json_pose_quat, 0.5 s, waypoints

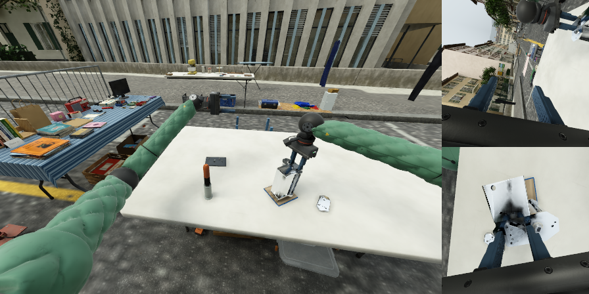R 729 -267 218, -2 0 -100, 85 53 -2, 38. L 917 54 431, 1 -100 0, 0 0 -100, 61. Base. Camera 153 11 681, 82 12 -56, 14 -99 0
{"right": {"position": [0.729, -0.267, 0.218], "rotation": [0.010, -0.485, -0.875, 0.006], "gripper": 0.038}, "left": {"position": [0.917, 0.054, 0.431], "rotation": [0.003, -0.003, 0.709, -0.705], "gripper": 0.061}, "base": [0.000, 0.000, 0.000]}

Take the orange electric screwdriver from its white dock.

{"right": {"position": [0.730, -0.266, 0.245], "rotation": [0.009, -0.485, -0.875, 0.007]}, "left": {"position": [0.917, 0.055, 0.432], "rotation": [0.003, -0.002, 0.709, -0.706]}, "base": [0.000, 0.001, 0.000]}
